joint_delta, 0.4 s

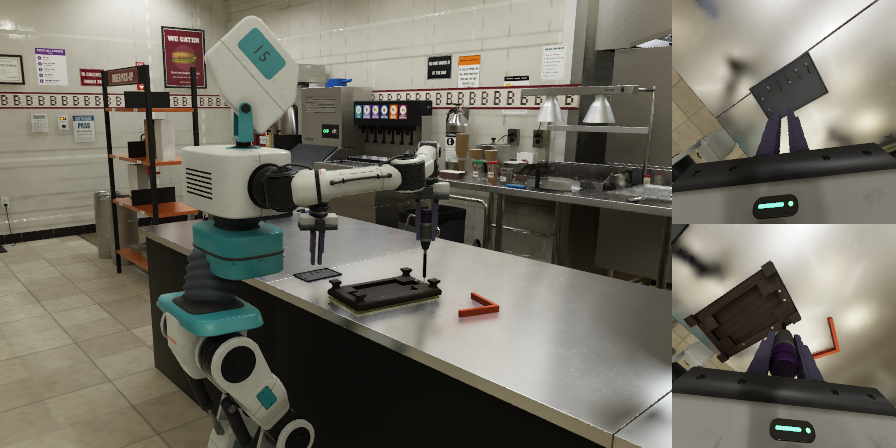R joints 97 34 -89 72 -86 96 -6, 564 -225 201, 0 0 -100, 71 -71 0, 33. L joints 71 34 -80 110 -108 100 140, 411 145 67, 2 12 -99, 92 -40 -3, 12. Torso joints 327. Base. Camera -669 -1424 588, 58 79 -20, 80 -60 0

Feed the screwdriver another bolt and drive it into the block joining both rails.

R502500501500501502500467 L453536524478561467637500 T499 B500500500
